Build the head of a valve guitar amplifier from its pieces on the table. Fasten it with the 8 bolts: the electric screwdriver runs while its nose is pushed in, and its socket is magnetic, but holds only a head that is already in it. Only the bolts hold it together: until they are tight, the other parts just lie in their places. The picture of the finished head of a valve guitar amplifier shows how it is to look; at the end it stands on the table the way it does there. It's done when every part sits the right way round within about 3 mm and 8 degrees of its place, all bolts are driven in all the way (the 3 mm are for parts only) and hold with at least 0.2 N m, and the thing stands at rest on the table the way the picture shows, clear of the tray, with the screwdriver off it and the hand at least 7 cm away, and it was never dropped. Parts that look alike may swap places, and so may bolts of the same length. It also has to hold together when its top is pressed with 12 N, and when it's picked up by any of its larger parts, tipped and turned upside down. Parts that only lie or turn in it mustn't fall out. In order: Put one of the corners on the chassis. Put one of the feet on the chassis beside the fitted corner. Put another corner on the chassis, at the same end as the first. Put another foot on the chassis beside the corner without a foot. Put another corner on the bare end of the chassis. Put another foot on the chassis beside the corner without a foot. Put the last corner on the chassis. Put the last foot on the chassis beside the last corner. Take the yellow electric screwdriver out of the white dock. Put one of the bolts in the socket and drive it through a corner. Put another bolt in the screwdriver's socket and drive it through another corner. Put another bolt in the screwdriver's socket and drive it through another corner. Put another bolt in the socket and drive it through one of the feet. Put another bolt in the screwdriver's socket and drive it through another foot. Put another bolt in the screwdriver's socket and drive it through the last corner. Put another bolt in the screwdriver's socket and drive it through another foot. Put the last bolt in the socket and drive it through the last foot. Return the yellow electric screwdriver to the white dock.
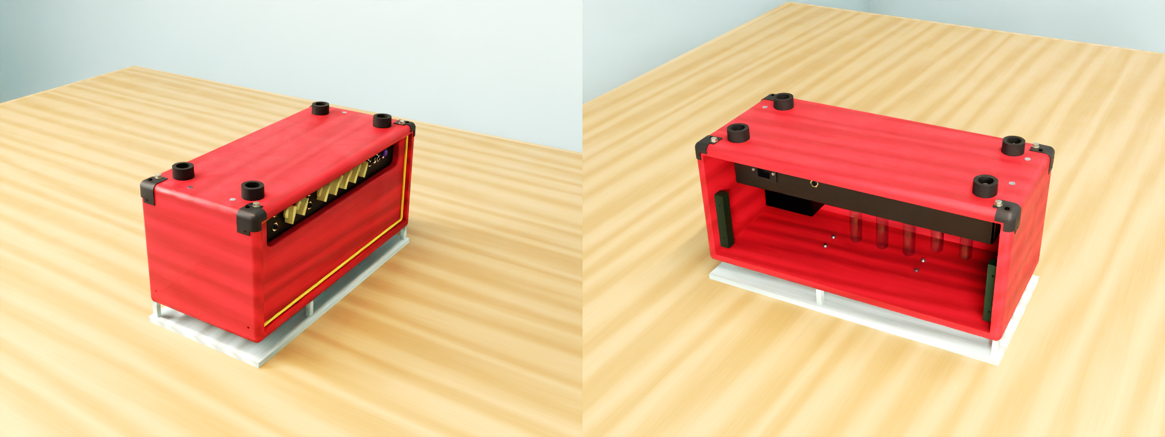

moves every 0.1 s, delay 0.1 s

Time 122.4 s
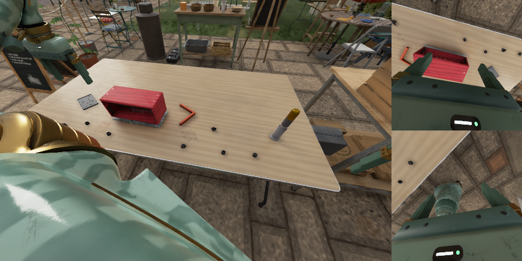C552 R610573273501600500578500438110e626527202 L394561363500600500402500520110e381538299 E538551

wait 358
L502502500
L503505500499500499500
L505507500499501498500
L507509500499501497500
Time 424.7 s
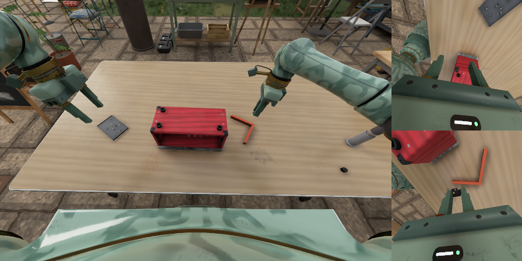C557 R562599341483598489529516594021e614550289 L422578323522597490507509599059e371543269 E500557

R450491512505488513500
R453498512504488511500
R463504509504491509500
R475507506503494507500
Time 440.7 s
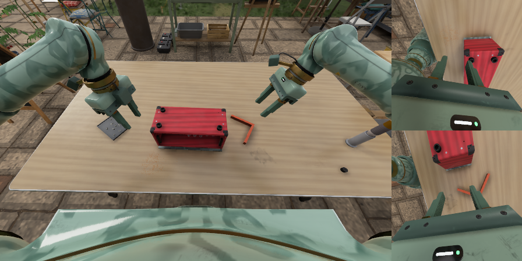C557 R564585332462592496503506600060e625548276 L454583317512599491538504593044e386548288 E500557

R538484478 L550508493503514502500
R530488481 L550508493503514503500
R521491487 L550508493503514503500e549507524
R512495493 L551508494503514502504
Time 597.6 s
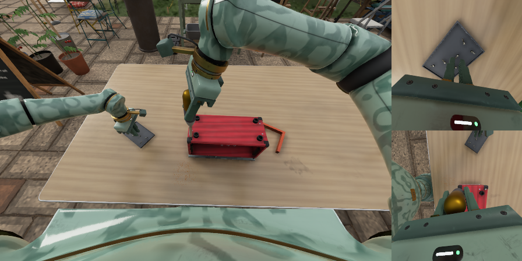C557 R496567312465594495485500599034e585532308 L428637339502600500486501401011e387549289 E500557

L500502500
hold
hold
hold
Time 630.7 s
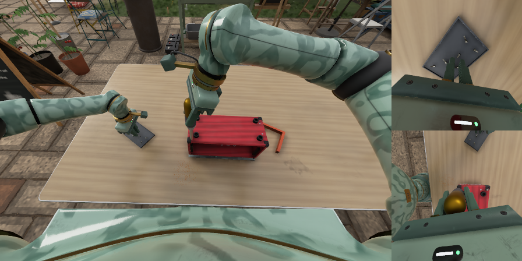C557 R496573312465594496485499599034e586536308 L427639340500600500484500401011e388550290 E500557

R500503499
hold
hold
hold
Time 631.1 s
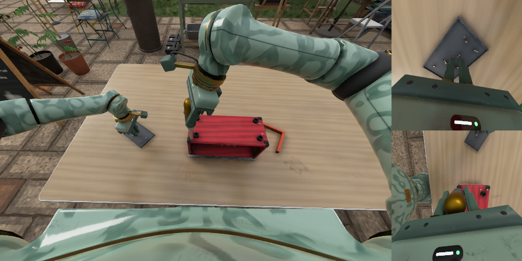C557 R496573312465594496485499599034e586536308 L427639340500600500484500401011e388550290 E500557

R500503499
hold
R500503499
hold
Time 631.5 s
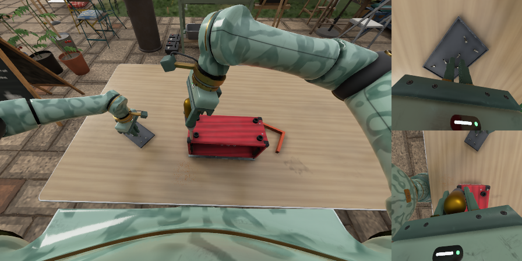C557 R496574312465594496485499599034e586536308 L427639340500600501484500401011e388550290 E500557

R500503499
hold
hold
hold
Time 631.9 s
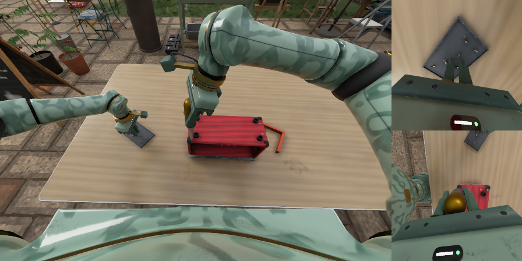C557 R496574312465594496485499599034e586536308 L427639340500600501484500401011e388550290 E500557

R499503500
hold
hold
hold
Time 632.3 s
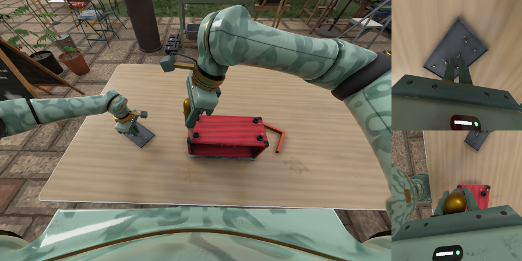C557 R496574312466594495485499599034e585536308 L427639340500600501484500401011e388550290 E500557

R500502499
hold
R500503499
hold
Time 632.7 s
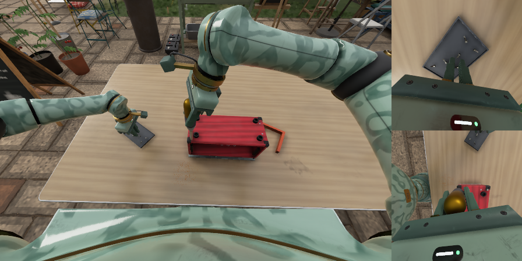C557 R496574312466594496485499599034e585536308 L427639340500600501484500401011e388550290 E500557

hold
hold
hold
hold
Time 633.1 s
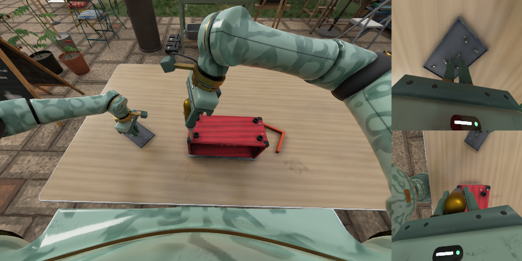C557 R496574312466594496485499599034e586536308 L427639340500600501484500401011e388550290 E500557

hold
hold
hold
hold
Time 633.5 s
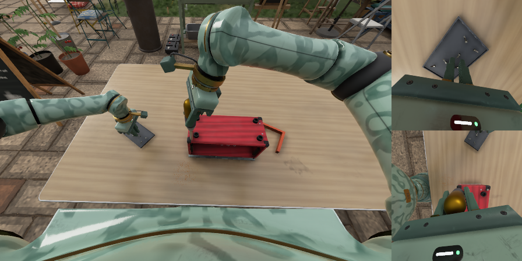C557 R496574312466594496485499599034e586536308 L427639340500600501484500401011e388550290 E500557

hold
hold
hold
hold
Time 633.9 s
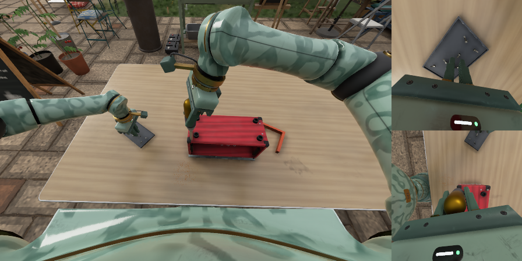C557 R496574312466594495484499599034e585537308 L427639340500600500484500401011e388550290 E500557

R500503500
hold
R500502500
R500502499
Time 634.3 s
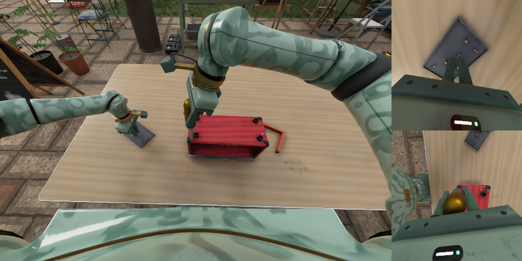C557 R496574313465594495485499599034e586537308 L427639340500600501484500401011e388550290 E500557

hold
hold
R500503499
hold
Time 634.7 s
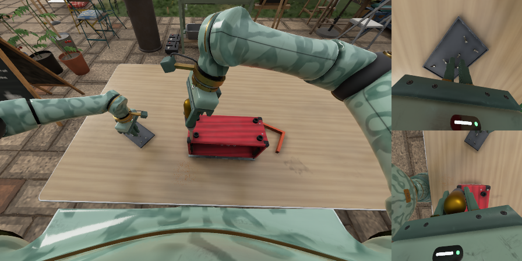C557 R496574312465594496485499599034e586537308 L427639340500600501484500401011e388550290 E500557

hold
hold
hold
hold
R500503499
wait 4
R500504499
hold
R499503499
hold
hold
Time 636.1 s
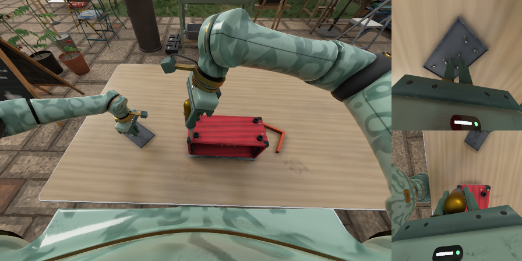C557 R496574312466594496485499599034e585537308 L427639340500600501484500401011e388550290 E500557

R500503499
hold
hold
R500500499
